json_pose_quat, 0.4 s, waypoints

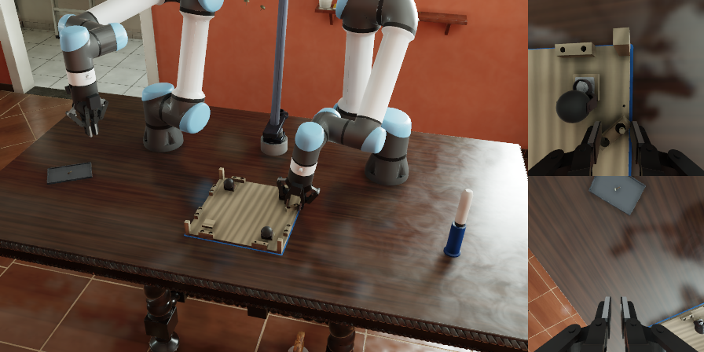R 465 -449 276, 0 0 -100, -87 50 0, 11. L 358 153 41, -15 -15 -98, 3 99 -16, 35. Camera 1724 401 1075, -80 -20 -56, -25 97 1
{"right": {"position": [0.465, -0.449, 0.276], "rotation": [0.001, -0.501, 0.865, -0.002], "gripper": 0.011}, "left": {"position": [0.358, 0.153, 0.041], "rotation": [0.076, -0.019, -0.994, 0.078], "gripper": 0.035}}

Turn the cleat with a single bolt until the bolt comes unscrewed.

{"left": {"position": [0.365, 0.158, 0.041], "rotation": [0.079, 0.122, -0.987, 0.068], "gripper": 0.018}}
